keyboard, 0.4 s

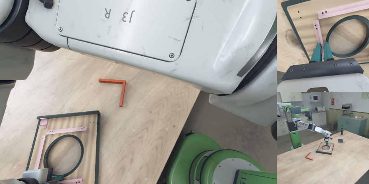R -265 492 -85, 0 100 0, -10 0 99, 13. Base. Head -57 63. Camera 528, 0 89 45, 100 0 0

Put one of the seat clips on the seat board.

> r4
